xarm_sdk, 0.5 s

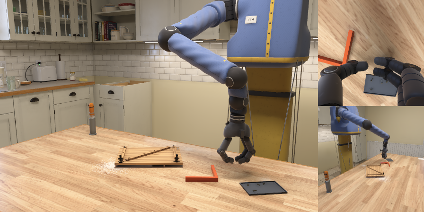R 701 63 62, -1 -1 -100, -69 72 0, 12, tips 0 -18 159, 15 16 160, -15 16 160. Base. Camera 1838 407 523, -83 -53 -19, -54 84 0
arm.set_servo_cartesian([701.4, 62.8, 62.4, 179.9, -0.6, -136.3])
arm.set_gripper_position(67)
arm.move_thumb(0.0, -18.2, 158.6)
arm.move_index(15.2, 16.3, 160.4)
arm.move_middle(-15.2, 16.4, 160.0)
base.move(0.0, 0.0, 0.0)

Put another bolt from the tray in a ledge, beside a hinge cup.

arm.set_servo_cartesian([732.8, 85.9, 51.8, 180.0, -0.3, -173.8])
arm.set_gripper_position(65)
arm.move_thumb(0.0, -18.1, 158.6)
arm.move_index(15.2, 16.5, 160.3)
arm.move_middle(-15.2, 15.6, 159.4)
base.move(0.0, 0.1, 0.0)
